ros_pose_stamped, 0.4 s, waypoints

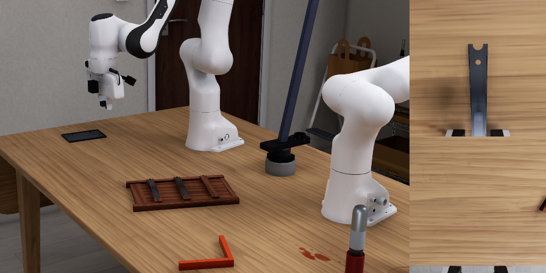R 470 -330 221, 0 0 -100, 0 100 0, 28. L 137 776 29, 0 -1 -100, 3 100 -1, 22. Camera 1359 1529 774, -54 -78 -31, -83 56 2
right_pose: {position: {x: 0.4705, y: -0.3297, z: 0.2212}, orientation: {x: 0.002, y: -1.000, z: -0.001, w: 0.002}}
right_gripper: {position: 0.0282}
left_pose: {position: {x: 0.1367, y: 0.7756, z: 0.0290}, orientation: {x: -0.016, y: -1.000, z: 0.005, w: 0.001}}
left_gripper: {position: 0.0218}

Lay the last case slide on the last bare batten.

left_pose: {position: {x: 0.1370, y: 0.7765, z: 0.0197}, orientation: {x: -0.016, y: -1.000, z: 0.003, w: 0.001}}
